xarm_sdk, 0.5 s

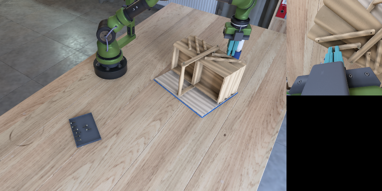R 512 206 953, 0 0 -100, -89 -46 0, 6. Camera 708 -728 1533, -41 59 -69, 82 57 1
arm.set_servo_cartesian([512.4, 206.4, 953.3, 179.9, 0.1, -62.4])
arm.set_gripper_position(56)

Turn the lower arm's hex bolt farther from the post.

arm.set_servo_cartesian([512.4, 206.2, 954.2, 179.9, 0.1, -62.4])
arm.set_gripper_position(182)
